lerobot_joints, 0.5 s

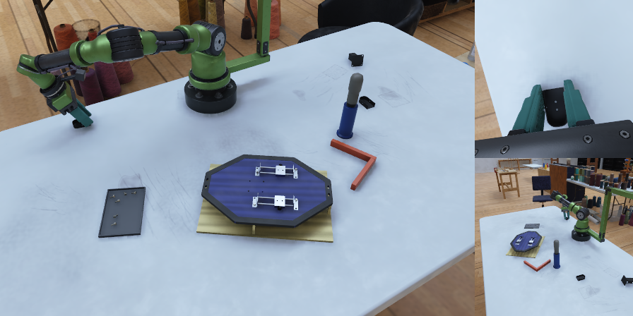R joints 61 69 -67 88 16 107 -73, -74 -388 20, 6 41 -91, 99 -13 1, 30. Camera 1015 -469 768, -64 36 -68, 49 87 -1
{"j1.pos": 60.6, "j2.pos": 68.7, "j3.pos": -66.6, "j4.pos": 88.1, "j5.pos": 15.8, "j6.pos": 106.7, "j7.pos": -73.3, "grip.pos": 31}

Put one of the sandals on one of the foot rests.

{"j1.pos": 50.1, "j2.pos": 62.1, "j3.pos": -68.8, "j4.pos": 94.2, "j5.pos": 10.7, "j6.pos": 105.0, "j7.pos": -77.0, "grip.pos": 20}
